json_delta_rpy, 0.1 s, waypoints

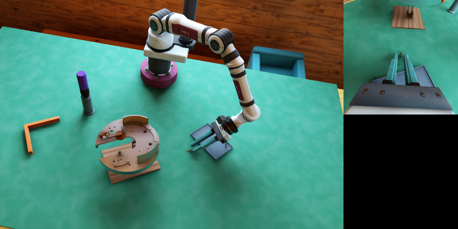R 372 217 21, 38 -71 -59, -88 -47 0, 16. Camera 1067 175 1042, -63 -6 -77, -18 98 7

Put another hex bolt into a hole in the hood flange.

{"arm": {"position": {"x": 5.3, "y": -10.0, "z": -8.0}, "rotation": {"roll": 0.1, "pitch": -0.1, "yaw": 0.2}}}
